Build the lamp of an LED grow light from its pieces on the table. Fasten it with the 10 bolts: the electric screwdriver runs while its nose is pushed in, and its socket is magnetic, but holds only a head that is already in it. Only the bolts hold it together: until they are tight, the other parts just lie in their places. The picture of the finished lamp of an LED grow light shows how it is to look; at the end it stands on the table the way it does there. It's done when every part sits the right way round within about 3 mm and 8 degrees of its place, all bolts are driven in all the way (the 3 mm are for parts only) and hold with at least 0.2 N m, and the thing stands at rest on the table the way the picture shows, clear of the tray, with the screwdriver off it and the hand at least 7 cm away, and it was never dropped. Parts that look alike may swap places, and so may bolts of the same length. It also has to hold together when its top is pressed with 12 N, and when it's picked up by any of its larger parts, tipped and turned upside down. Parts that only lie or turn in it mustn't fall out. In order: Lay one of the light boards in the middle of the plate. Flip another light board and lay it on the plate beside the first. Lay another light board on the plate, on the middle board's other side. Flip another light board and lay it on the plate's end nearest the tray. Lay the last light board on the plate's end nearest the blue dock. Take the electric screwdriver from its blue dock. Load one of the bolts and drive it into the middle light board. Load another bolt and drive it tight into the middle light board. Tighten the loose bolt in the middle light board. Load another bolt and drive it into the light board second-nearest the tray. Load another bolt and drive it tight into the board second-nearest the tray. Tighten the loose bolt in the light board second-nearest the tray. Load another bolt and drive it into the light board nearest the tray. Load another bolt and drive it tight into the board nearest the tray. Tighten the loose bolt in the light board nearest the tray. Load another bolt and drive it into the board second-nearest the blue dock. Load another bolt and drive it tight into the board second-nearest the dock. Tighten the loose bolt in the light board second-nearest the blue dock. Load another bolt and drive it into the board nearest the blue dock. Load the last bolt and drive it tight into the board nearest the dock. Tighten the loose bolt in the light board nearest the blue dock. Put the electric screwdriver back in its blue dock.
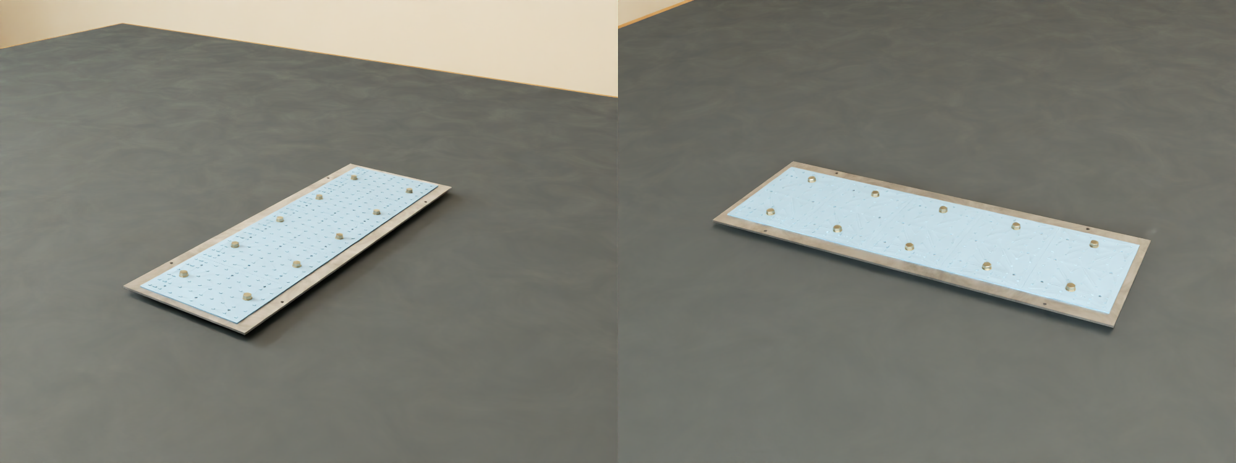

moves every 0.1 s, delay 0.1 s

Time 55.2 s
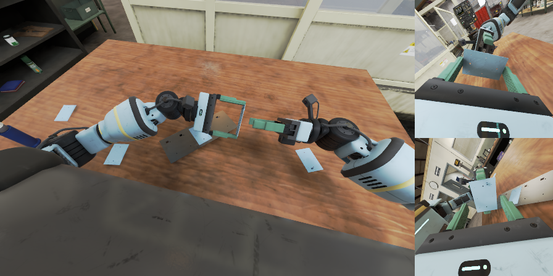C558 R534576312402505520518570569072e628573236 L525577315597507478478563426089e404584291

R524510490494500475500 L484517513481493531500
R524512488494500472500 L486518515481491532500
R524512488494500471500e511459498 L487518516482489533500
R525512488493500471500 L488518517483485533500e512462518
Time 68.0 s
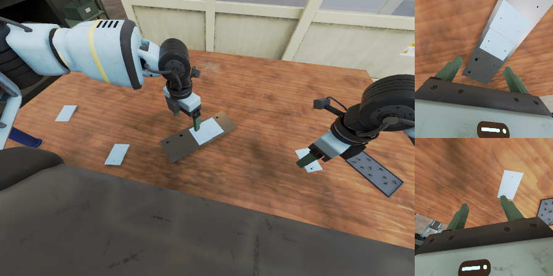C558 R577593292499600499584501554072e635533242 L480595327500600499577500436088e409528310

L449493484498487501500e453496474
Re500501500 L449494484498487501500
L449497483499487501500e455501467
Re501505500 L448501481498487501500
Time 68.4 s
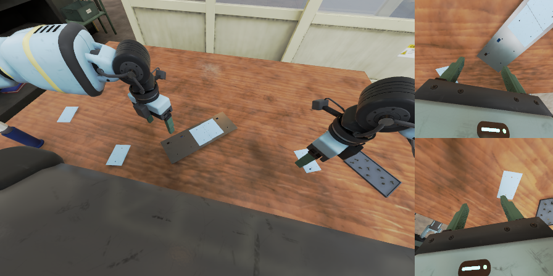C558 R577594292499600499584501554072e635533242 L458594320499600496588499453084e388528299

L450498482499487500500e459504459
L449503480498487501500
L450503483499487501500
L450511482498487502500
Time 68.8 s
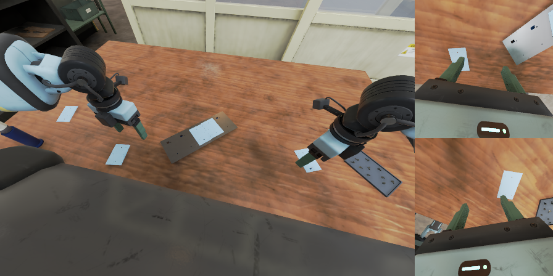C558 R577594292500600499584501554072e635533242 L433595311500600495596499474084e366533276

L452514485498486502500e475516454
L456520487498486501500
L470525490499489501500
L485525495500493501500
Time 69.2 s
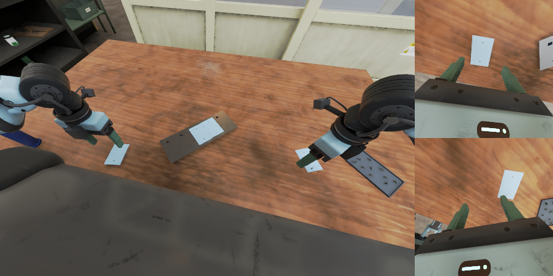C558 R577592292499600499584501554072e635533242 L416600305500600492600499491084e359536261

L495522498
L499515500
L500507500
hold
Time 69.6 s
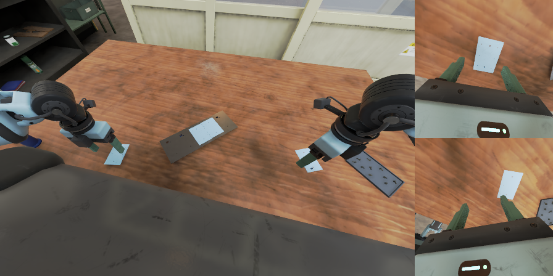C558 R577593292500600499584501554072e635533242 L414608305499600492600500495084e358537258

hold
hold
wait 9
L501502501
L503510502
